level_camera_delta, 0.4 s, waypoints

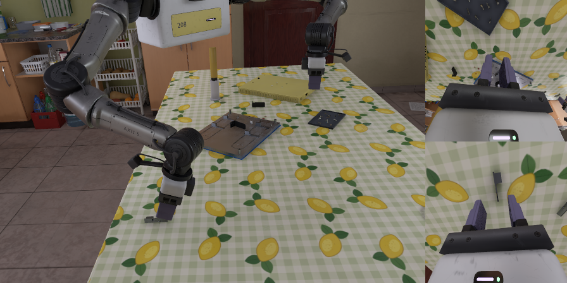R -143 524 662, -34 94 -1, -1 0 100, 44. L 336 408 1161, 0 100 0, -22 0 -97, 18. Base. Camera 571, -3 47 88, 100 6 0

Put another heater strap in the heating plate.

R501499498 L501499499500500500500 B499501494
